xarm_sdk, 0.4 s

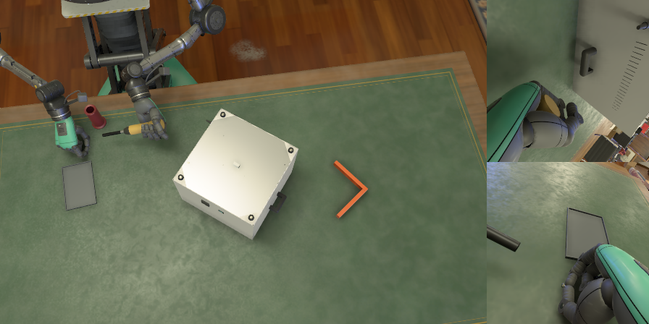R 476 -118 -5, 6 30 -95, 98 -19 1, 0, tips 18 40 105, 19 54 107, 7 44 64, -10 42 57, -22 41 52. L 547 129 133, 99 0 17, -16 -35 93, 0, tips 36 -63 103, 20 -36 70, 5 -34 69, -10 -33 63, -22 -32 59. Base. Camera 1094 311 1296, -36 5 -93, 14 99 0
right.set_servo_cartesian([475.7, -118.3, -5.2, 179.6, -17.8, 79.2])
right.set_gripper_position(0)
right.move_thumb(17.7, 40.4, 105.0)
right.move_index(19.0, 53.7, 106.8)
right.move_middle(6.7, 44.5, 64.2)
right.move_ring(-10.5, 42.4, 57.3)
right.move_little(-21.7, 41.4, 52.1)
left.set_servo_cartesian([546.8, 128.9, 132.5, 79.8, -19.9, 93.5])
left.set_gripper_position(0)
left.move_thumb(35.8, -63.1, 102.6)
left.move_index(19.7, -35.6, 69.9)
left.move_middle(5.4, -34.3, 69.4)
left.move_ring(-9.5, -32.8, 62.7)
left.move_little(-21.7, -31.9, 59.1)
base.move(0.0, 0.0, 0.0)

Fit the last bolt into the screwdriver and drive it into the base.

right.set_servo_cartesian([475.5, -118.1, 0.2, 179.7, -17.8, 79.1])
right.move_thumb(17.7, 41.9, 104.7)
right.move_index(19.0, 52.0, 106.0)
right.move_middle(6.7, 44.5, 64.6)
right.move_ring(-10.5, 42.4, 58.3)
right.move_little(-21.7, 41.4, 53.1)
left.set_servo_cartesian([546.6, 128.8, 132.9, 80.1, -19.7, 93.4])
left.move_thumb(34.6, -65.2, 101.5)
left.move_index(20.7, -43.7, 55.1)
left.move_middle(5.0, -44.4, 60.5)
left.move_ring(-9.5, -41.8, 54.7)
left.move_little(-21.3, -39.9, 49.2)
